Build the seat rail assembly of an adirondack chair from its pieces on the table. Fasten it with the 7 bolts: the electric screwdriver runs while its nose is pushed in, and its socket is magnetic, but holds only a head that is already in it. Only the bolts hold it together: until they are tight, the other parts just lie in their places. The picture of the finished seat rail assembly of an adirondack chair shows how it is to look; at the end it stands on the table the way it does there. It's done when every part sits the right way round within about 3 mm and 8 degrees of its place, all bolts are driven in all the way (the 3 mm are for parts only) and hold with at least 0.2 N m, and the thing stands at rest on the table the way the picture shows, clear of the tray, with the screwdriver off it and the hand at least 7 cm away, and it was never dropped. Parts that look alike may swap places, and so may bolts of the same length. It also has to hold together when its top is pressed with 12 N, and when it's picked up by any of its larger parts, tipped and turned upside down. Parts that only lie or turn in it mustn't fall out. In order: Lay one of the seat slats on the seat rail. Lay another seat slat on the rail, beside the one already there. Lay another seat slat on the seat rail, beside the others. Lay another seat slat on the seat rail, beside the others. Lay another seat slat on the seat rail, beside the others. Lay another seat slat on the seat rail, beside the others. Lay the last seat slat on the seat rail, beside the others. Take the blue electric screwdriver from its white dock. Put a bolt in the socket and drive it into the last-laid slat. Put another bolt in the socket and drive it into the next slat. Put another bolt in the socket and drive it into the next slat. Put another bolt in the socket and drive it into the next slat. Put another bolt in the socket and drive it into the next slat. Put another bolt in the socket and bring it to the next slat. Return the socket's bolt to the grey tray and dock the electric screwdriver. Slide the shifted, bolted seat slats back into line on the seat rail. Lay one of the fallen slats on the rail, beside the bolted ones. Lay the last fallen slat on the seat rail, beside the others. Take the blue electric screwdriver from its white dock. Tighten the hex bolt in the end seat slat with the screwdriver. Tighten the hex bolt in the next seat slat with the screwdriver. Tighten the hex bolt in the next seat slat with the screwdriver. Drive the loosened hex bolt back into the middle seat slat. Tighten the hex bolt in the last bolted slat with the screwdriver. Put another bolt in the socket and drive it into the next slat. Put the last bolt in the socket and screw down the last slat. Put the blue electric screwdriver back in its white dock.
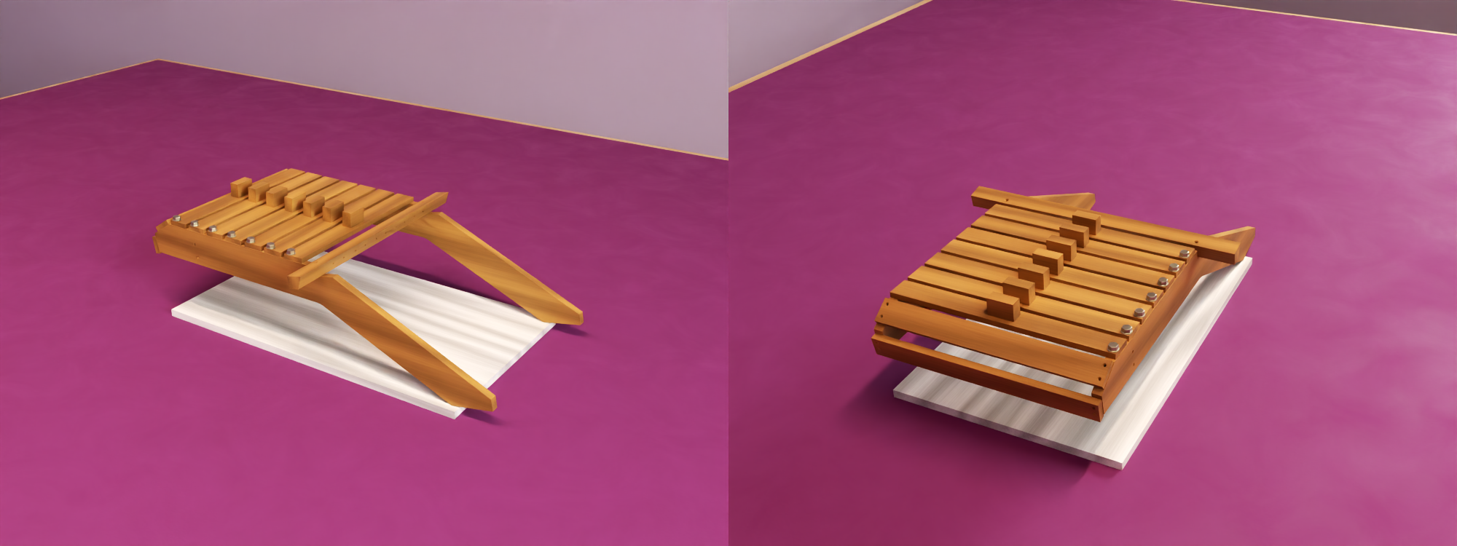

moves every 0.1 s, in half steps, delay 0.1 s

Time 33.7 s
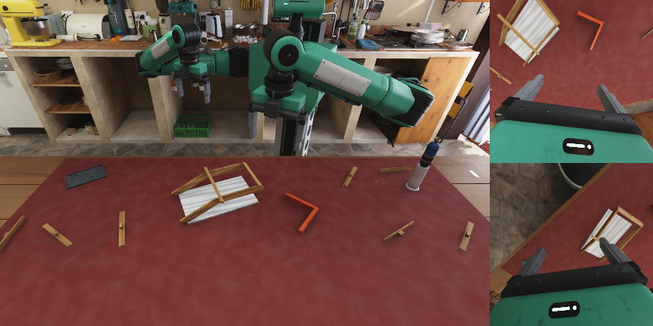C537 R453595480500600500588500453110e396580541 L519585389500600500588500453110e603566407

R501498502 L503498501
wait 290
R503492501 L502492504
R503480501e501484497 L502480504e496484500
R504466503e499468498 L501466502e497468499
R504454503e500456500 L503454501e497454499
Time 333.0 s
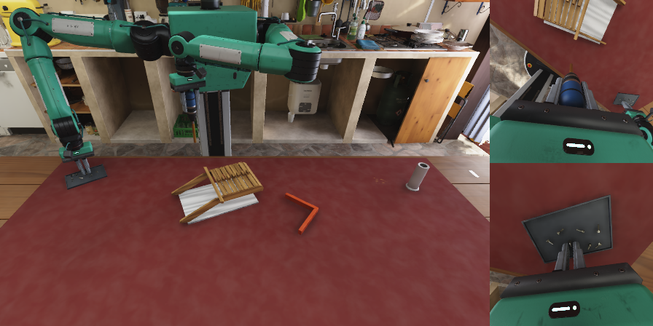C537 R333672465500600500413500451009e309540511 L452600467500600500415500448036e542552449

hold
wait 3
R504498503500500500491
hold
hold
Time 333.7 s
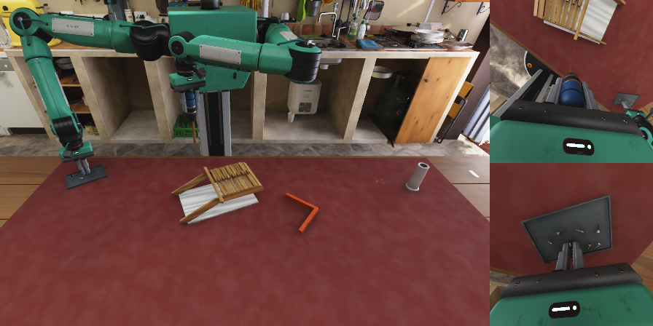C537 R333672465500600500413500451002e309540511 L452600467500600500415500448036e542552449

hold
hold
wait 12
R501492502
R501486502
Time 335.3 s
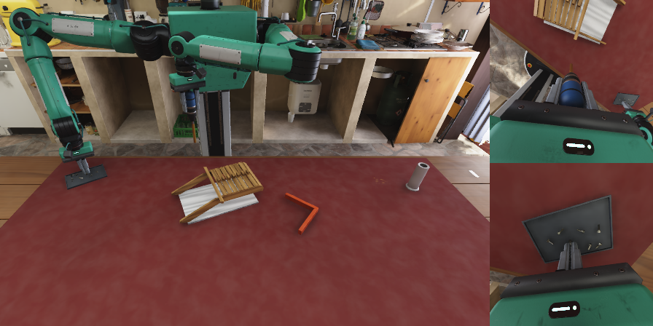C537 R333672465500600500413500451001e309540512 L452600467500600500415500448036e542552449

R509476500501496497500
R517468498504492494500
R537464498507484488500
R559464498509476482500
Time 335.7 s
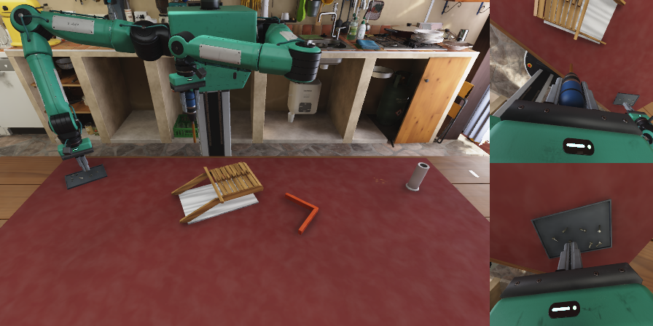C537 R336666464505600503416506446001e309537514 L452600467500600500415500448036e542552449

R580470499511468472500
R593480500512460465500
R604484499512456461500
R608482499509456458500e498538463
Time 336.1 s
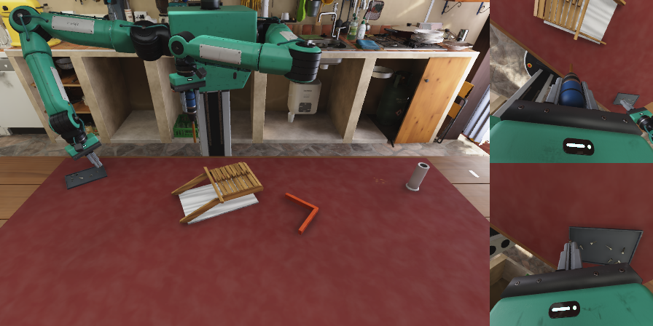C537 R355661463525596516438528427001e309540509 L452600467500600500415500448036e542552449

R610480498505458455500
R607478497504460454500
R609478496502460453500
R609476492498462450500
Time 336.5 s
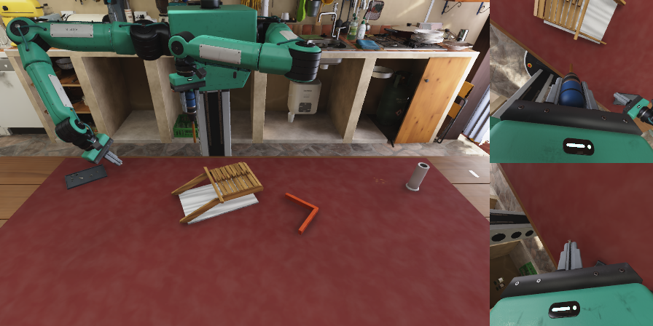C537 R378657462548582530475546415001e309548500 L452600467500600500415500448036e542552449

R607476491495464449500
R603476493493466448500
R599478494490470447500
R601480493489474445500
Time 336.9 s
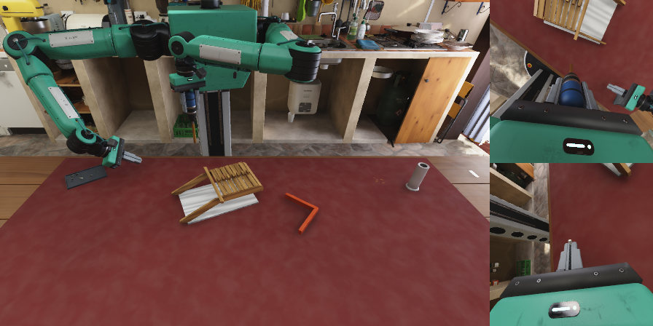C537 R400652460567562541515543411001e313557486 L452600467500600500415500448036e542552449

R600478492489476445500
R600476492486478444500
R599478492485482445500
R598480495486486447500
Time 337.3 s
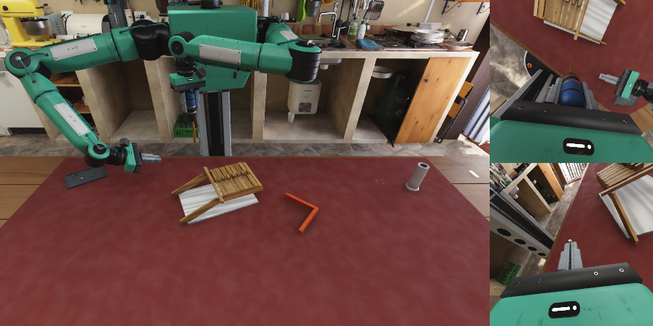C537 R421648458580536549543523413001e320568472 L452600467500600500415500448036e542552449

R589482501487490455500e539554448
R583486511489492463500
R570488517491496476500
R562488523496498487500
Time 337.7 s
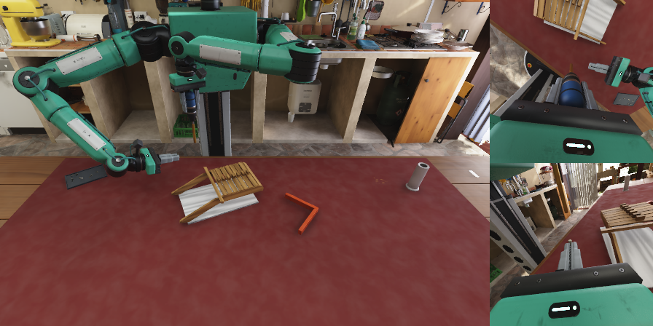C537 R439645459584517552552502415001e327578463 L452600467500600500415500448036e542552449

R549492528497500495500
R539494526
R527496518
R514496511
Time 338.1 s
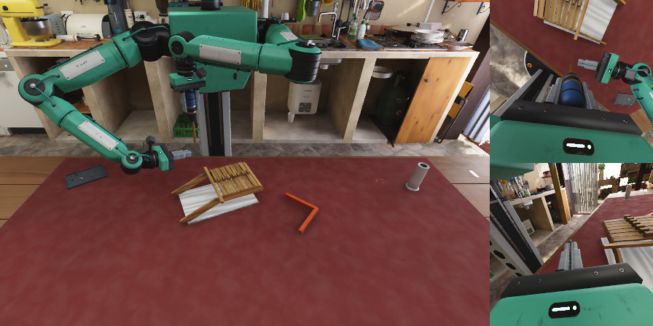C537 R447644464584515552552500415001e330582461 L452600467500600500415500448036e542552449

R508498507
R505498506
R505498506
R503500505
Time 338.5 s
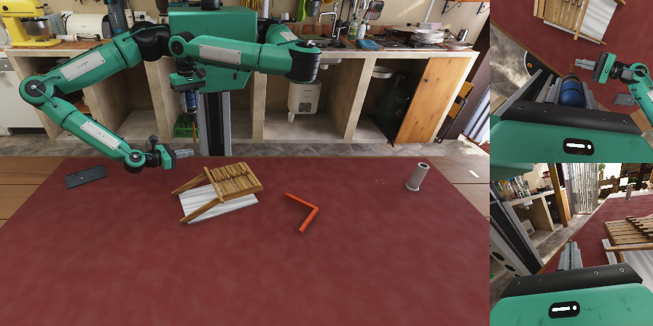C537 R449644465584515552552500415001e330582461 L452600467500600500415500448036e542552449

hold
hold
hold
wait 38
R502498504e501508506
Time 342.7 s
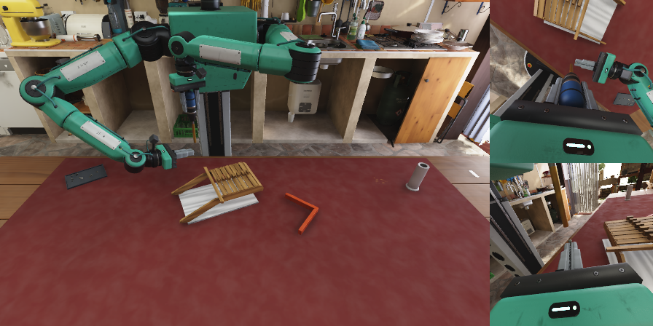C537 R449644465584515552552500415001e330582461 L452600467500600500415500448036e542552449

Re496520520
Re493528528
Re492532530
Re495532531
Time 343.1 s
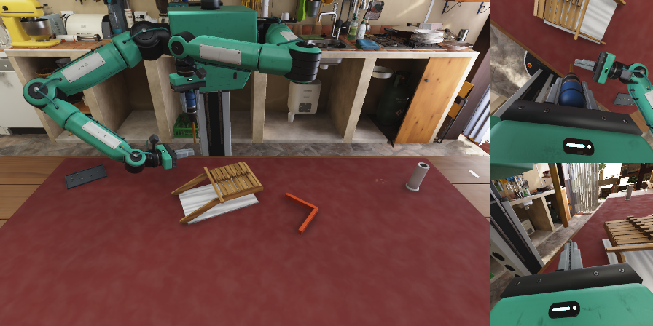C537 R449644465584516552552500415001e329587466 L452600467500600500415500448036e542552449

Re496532533
Re498534532
Re499536534
Re501536535
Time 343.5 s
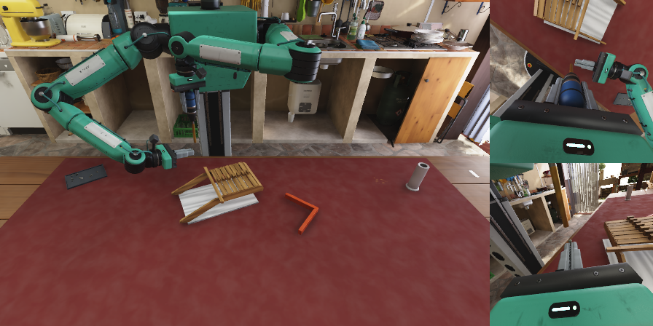C537 R449644465584516552552500415001e328594473 L452600467500600500415500448036e542552449

Re502538537
Re505540538
Re508540539
Re509542542
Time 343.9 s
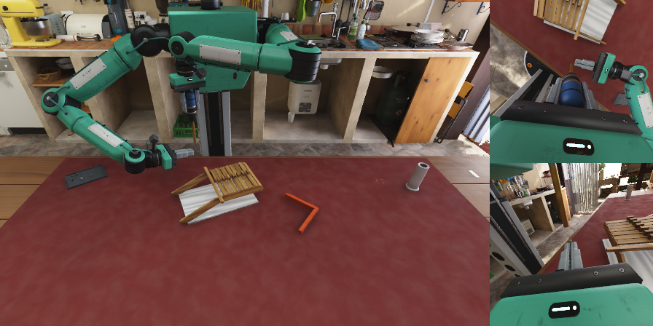C537 R449644465584515552552500415001e328602482 L452600467500600500415500448036e542552449

Re512546543
Re515550546
Re521550548
Re526554550
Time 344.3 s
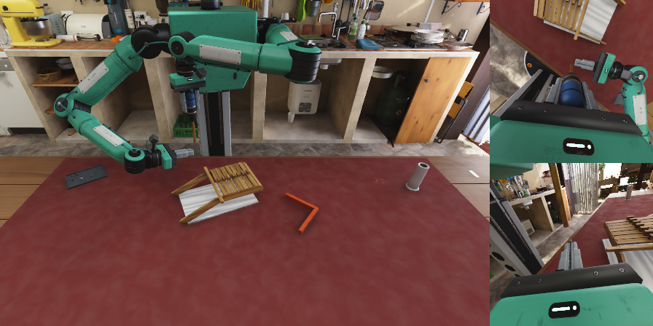C537 R448644465584516552552500415001e331611491 L452600467500600500415500448036e542552449

Re530552548
hold
hold
hold
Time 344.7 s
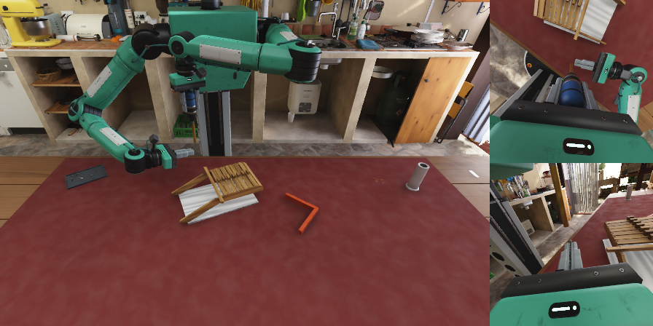C537 R449644465584516552552500415001e335618498 L452600467500600500415500448036e542552449

hold
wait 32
L501498502
L497504499
L491510495
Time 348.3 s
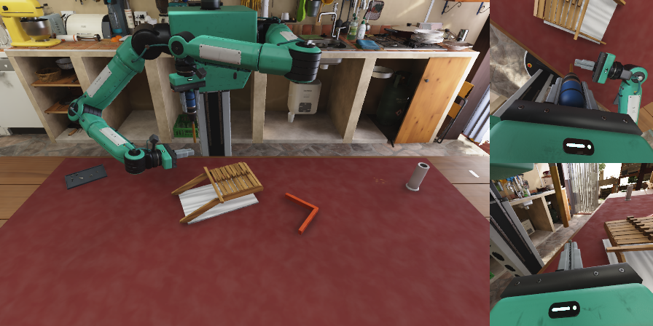C537 R449644465584515552552500415001e335618498 L451600467500600500415500448036e542552449

L488516493
L489518490
L493516495
L497512499
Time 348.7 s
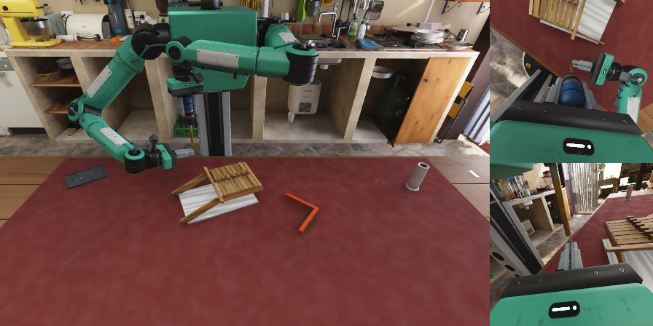C537 R449644465584515552552500415001e335618498 L449604465500600500415500448036e540555449

L501506502
R501496502 L501504502
L501506502
L501508502
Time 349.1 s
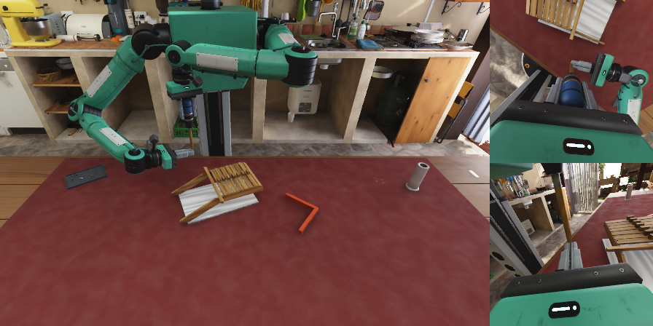C537 R448644465584516552552500415001e334618498 L449606465500600500415500448036e540555449

L502508504
L502510504
L502510504
L502510504
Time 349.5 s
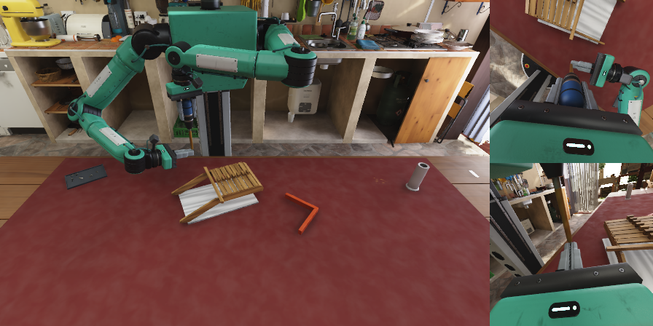C537 R448645465584516552552500415001e334617498 L448607465500600500415500448036e540556449

hold
L502504504
L502500504
L502498504
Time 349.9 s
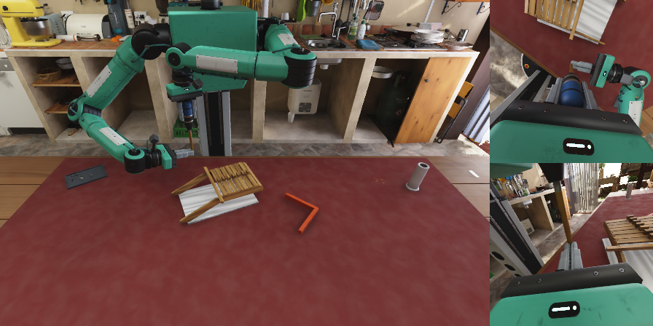C537 R448644465584516552552500415001e334617498 L448608465500600500415500448036e540556449

hold
hold
hold
hold
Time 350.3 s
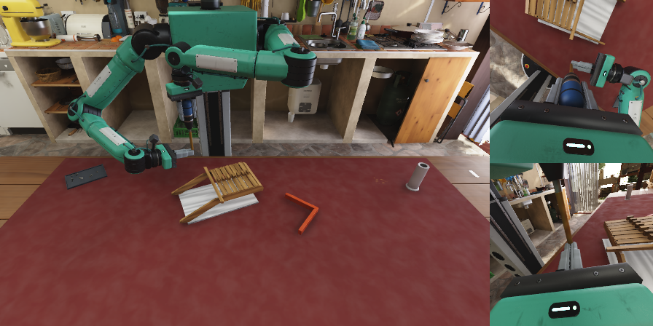C537 R448644465584516552552500415001e334618498 L448607465500600500415500448036e540556449

hold
hold
hold
hold
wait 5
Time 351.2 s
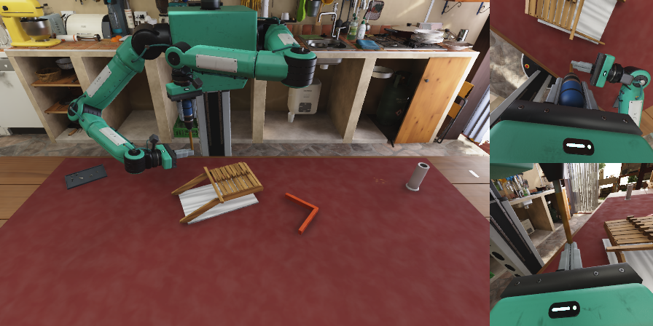C537 R448644465584516552552500415000e334618498 L448607465500600500415500448036e540556449

hold
hold
hold
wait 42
R504498503502500499514
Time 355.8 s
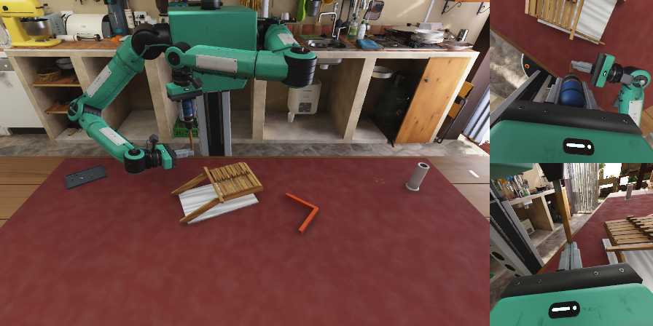C537 R448644465584516552552500415000e334618498 L448607465500600500415500448036e540556449

R504498503502500499512 L503500501
hold
hold
hold
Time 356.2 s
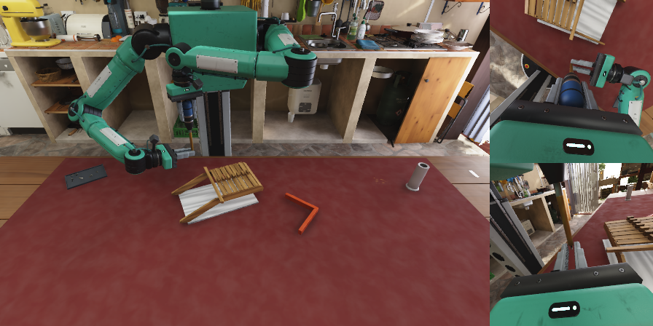C537 R449644465584515552552501415012e335618498 L449608464500600500415500448036e540556449

L500494504
hold
R498498501 L502492504
L502492504
R496498500 L504490503
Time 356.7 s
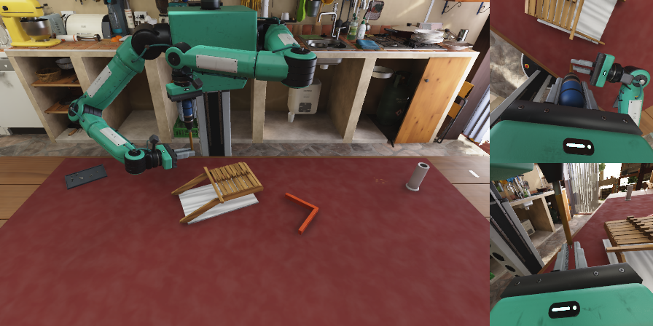C537 R448644465584515552552501415012e335618498 L448607465500600500415500448036e540556449

R493498499 L504490503
R489496496 L504486503
R488496494498500501505 L504482505
R490496489 L508480503
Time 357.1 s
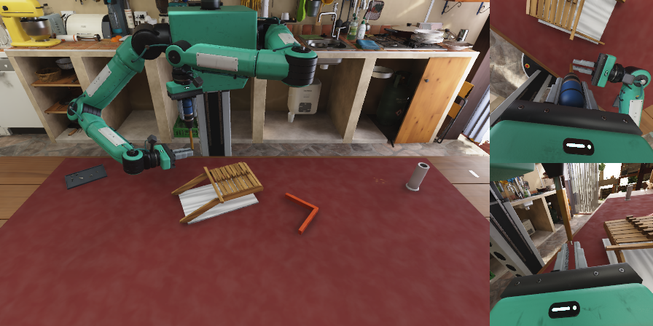C537 R447644464584515552552501415012e334616498 L449605465500600500415500448036e540554449

R492496484497500504507 L513480498
R500492467495502509500 L525482488
R508490447494504514506 L537486475
R516492428491504518500 L551492462
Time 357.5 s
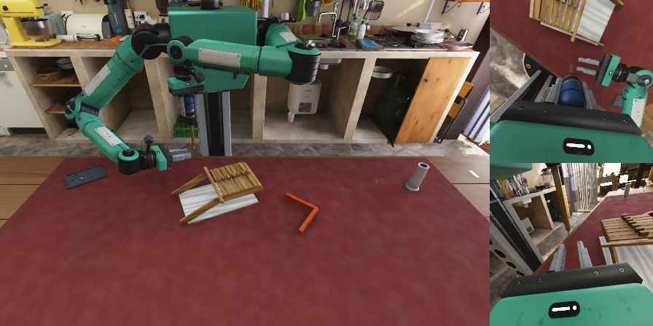C537 R445643458584520551552501414030e334615493 L452602463500600500415500448036e545553449

R520496413488504521500 L562498454
R529494413487506524500 L563506452
R540492423486508527500 L557512453
R555492440486508527500 L543516464
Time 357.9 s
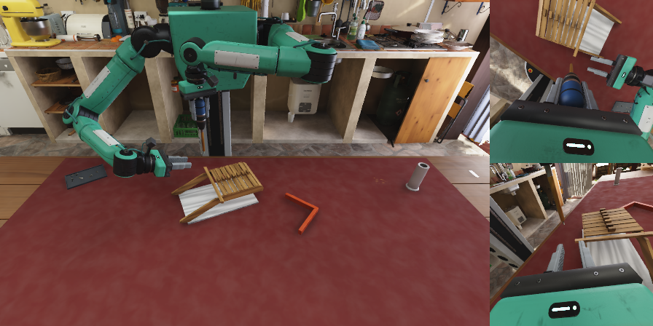C537 R450642440581537545548502412030e341616479 L465603453500600500415500448036e559554452

R568492456486508527500 L530520474
R581492474485508525500 L516524488
R587492487485508525500 L508524498
R581498492488508521500 L502516504
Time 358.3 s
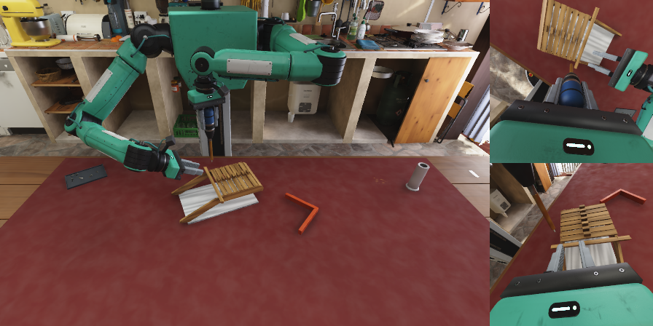C537 R466641432574556537543502410030e352618465 L470608447500600500415500448036e562557454

R565506493490506516500e559516465 L502506504
R545514496492504511500 L499502503
R527518500495504507500 L501502502
R512514503
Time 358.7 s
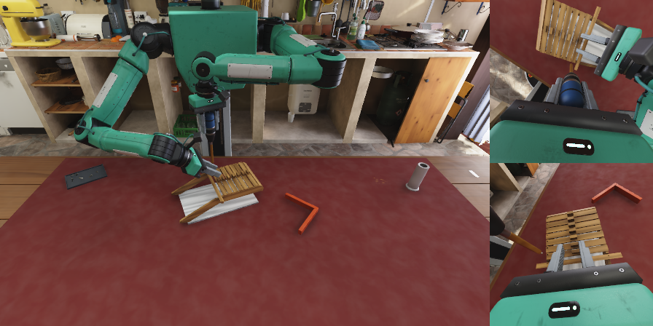C537 R478643430569566530540500408030e361620460 L470610447500600500415500448036e562558454

R506508504 L502498504
R503504501
R501502502
hold
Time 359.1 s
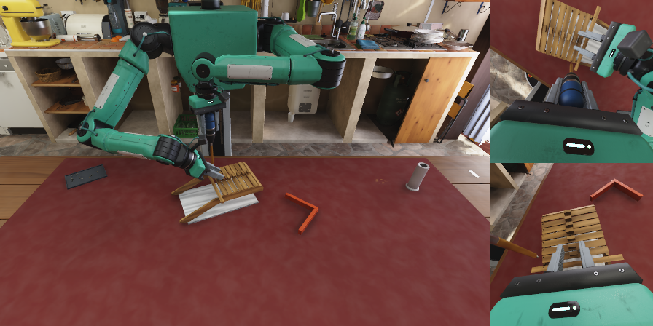C537 R479645430568567529539500408030e362621460 L470611447500600500415500448036e562558454

R502500504
hold
hold
hold
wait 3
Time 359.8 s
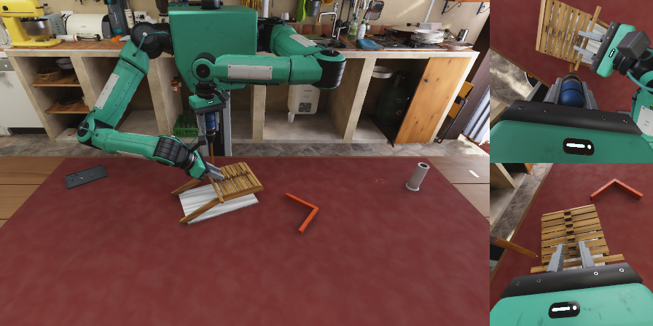C537 R479645430569567529539500408030e362621461 L470611447500600500415500448036e562558454

hold
hold
hold
hold
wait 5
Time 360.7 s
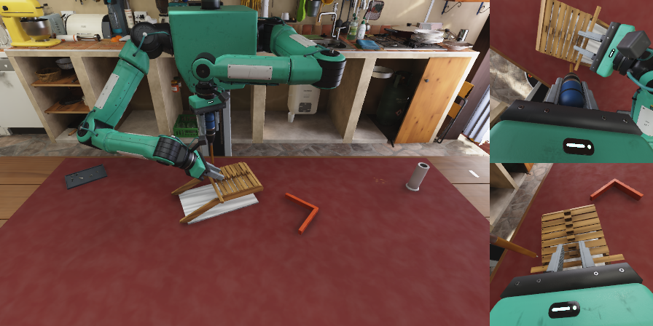C537 R479645430569567529539500408030e362621461 L470611447500600500415500448036e562558454

hold
hold
hold
hold
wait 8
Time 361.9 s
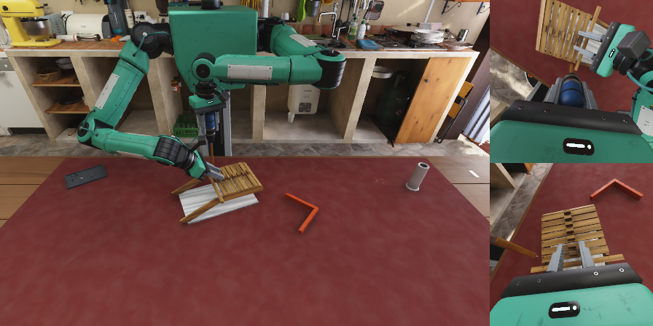C537 R479645430569567529539500408030e362621461 L470611447500600500415500448036e562558454

hold
hold
hold
hold
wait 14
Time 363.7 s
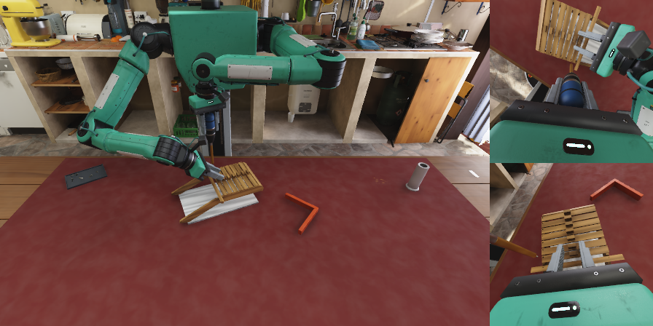C537 R479645430569567529539500408030e362621461 L470611447500600500415500448036e562558454

hold
hold
hold
hold
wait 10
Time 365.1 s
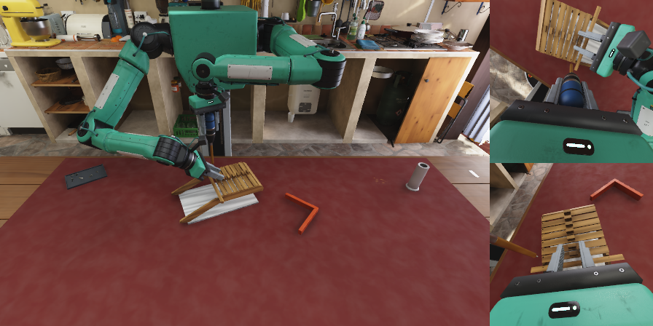C537 R479645430569567529539500408030e362621461 L470611447500600500415500448036e562558454

hold
hold
hold
hold
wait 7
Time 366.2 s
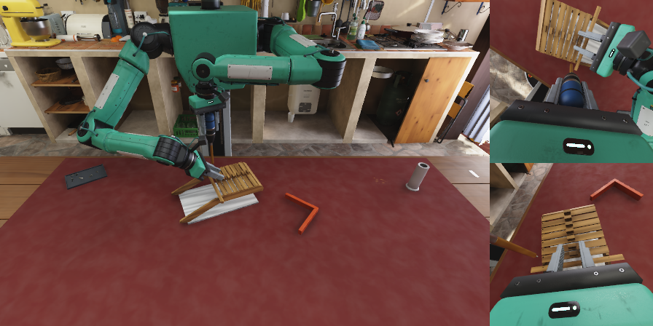C537 R479645430569567529539500408030e362621461 L470611447500600500415500448036e562558454

hold
hold
hold
hold
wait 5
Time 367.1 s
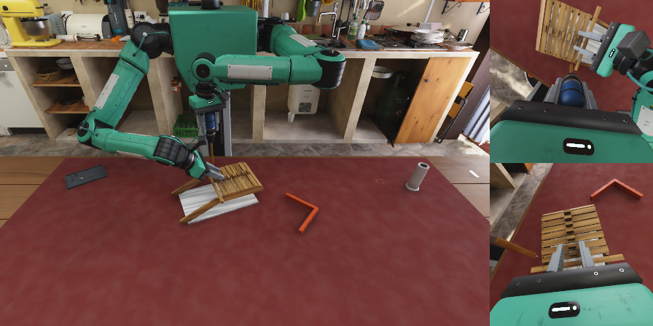C537 R479645430569567529539500408030e362621461 L470611447500600500415500448036e562558454

hold
hold
hold
hold
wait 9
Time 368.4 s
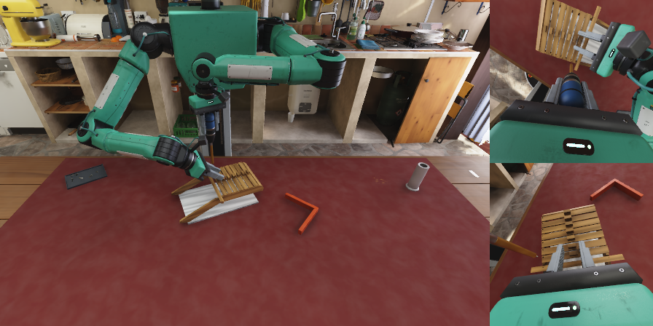C537 R479645430569567529539500408030e362621461 L470611447500600500415500448036e562558454

hold
hold
hold
hold
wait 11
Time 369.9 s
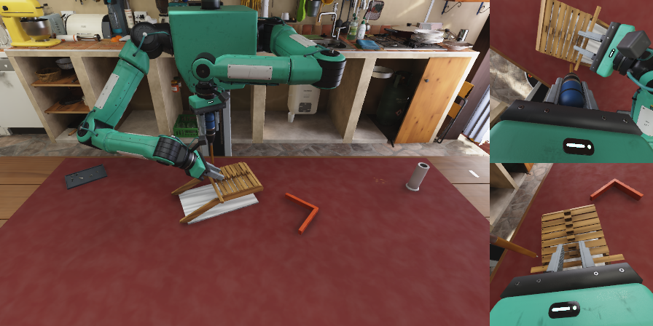C537 R479645430569567529539500408030e362621461 L470611447500600500415500448036e562558454

hold
hold
hold
hold
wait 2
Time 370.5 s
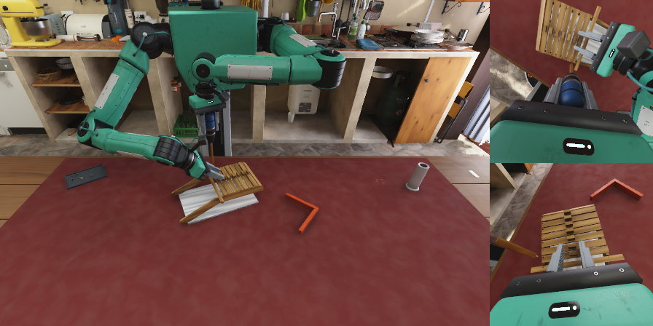C537 R479645430569567529539500408030e362621461 L470611447500600500415500448036e562558454

hold
hold
hold
hold
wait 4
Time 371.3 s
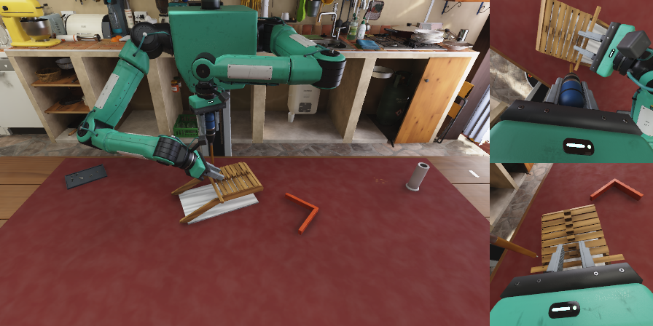C537 R479645430569567529539500408030e362621461 L470611447500600500415500448036e562558454

hold
hold
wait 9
R499500503 L503498501
R499502503 L503502496
